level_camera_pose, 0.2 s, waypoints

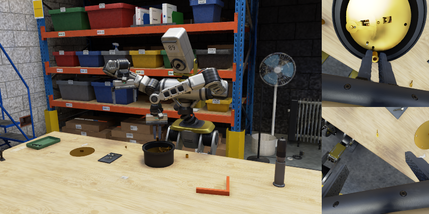R -215 319 1545, 0 100 0, -91 1 -41, 110. L -32 483 1388, 0 100 0, -100 0 -2, 14. Base. Camera 602, -1 23 97, 100 3 0
R446580636500600500409501459110 L492621597500600500400500498014 B500500500

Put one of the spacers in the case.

L493626597500600499400500496000
